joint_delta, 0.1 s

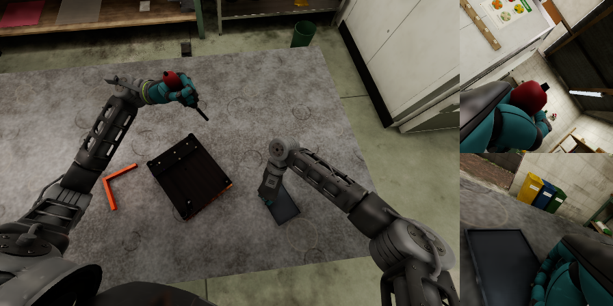R joints 59 18 -92 75 97 -95 -122, 376 -66 -3, -6 -4 -100, -100 -2 6, 0, tips 18 40 105, 19 54 107, 7 44 66, -10 41 60. L joints 4 36 2 105 141 -73 6, 415 207 369, -52 -84 15, -84 46 -28, 0, tips 35 -64 103, 20 -38 68, 6 -37 67, -9 -34 61. Torso joints 359. Base. Camera 211 22 737, 33 14 -93, 40 -92 0

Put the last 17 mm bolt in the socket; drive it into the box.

R511503490507512504502500t500501500i500498500m500500500r500500500 L502502500500499500500500t499499499i502492489m500493490r499492494 B500500500
